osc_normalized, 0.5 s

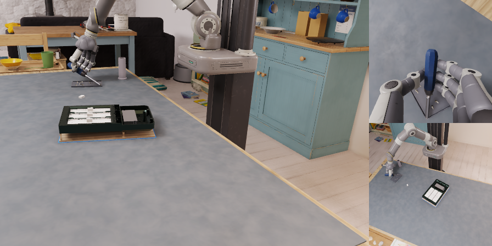R 571 -383 71, 37 -14 -92, -72 -67 -18, 21, tips 0 -24 175, 30 21 177, 0 21 177, -30 20 178. Base. Camera 809 1403 490, -40 -84 -37, -91 41 5

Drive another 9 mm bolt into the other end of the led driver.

[0.041, -0.057, 0.018, 0.000, 0.000, 0.000, 0.92, 0.000, 0.000, 0.000, 0.000, 0.000, 0.000, 0.000, 0.000, 0.000, 0.000, 0.000, 0.000, 0.000, 0.000, 0.000]
